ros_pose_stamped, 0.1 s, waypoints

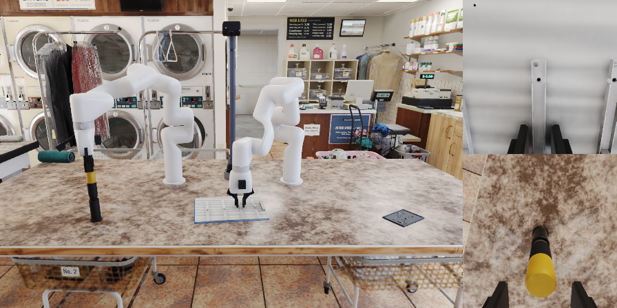R 513 -581 247, 0 0 -100, -93 -36 0, 60. L 402 33 33, 0 -1 -100, -11 99 -1, 22. Camera 1715 -6 627, -96 0 -27, 0 100 0
right_pose: {position: {x: 0.5129, y: -0.5810, z: 0.2468}, orientation: {x: -0.825, y: 0.565, z: -0.001, w: 0.001}}
right_gripper: {position: 0.0601}
left_pose: {position: {x: 0.4022, y: 0.0331, z: 0.0332}, orientation: {x: -0.053, y: 0.999, z: -0.004, w: 0.002}}
left_gripper: {position: 0.0221}

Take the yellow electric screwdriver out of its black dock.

right_pose: {position: {x: 0.5129, y: -0.5809, z: 0.2438}, orientation: {x: -0.825, y: 0.565, z: -0.001, w: 0.001}}
left_pose: {position: {x: 0.4022, y: 0.0332, z: 0.0362}, orientation: {x: -0.054, y: 0.999, z: -0.004, w: -0.001}}
